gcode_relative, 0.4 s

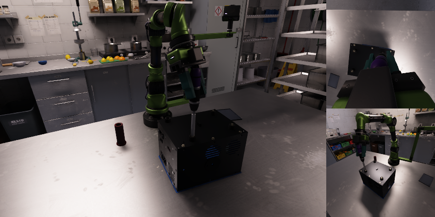R 479 -79 343, 40 9 -91, 22 -98 0, 35. Camera 886 -369 524, -83 38 -42, 43 90 -3

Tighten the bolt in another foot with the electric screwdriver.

G91 G1 X0.0 Y0.0 Z0.0 A0.0 B0.0 C0.0 S0.2
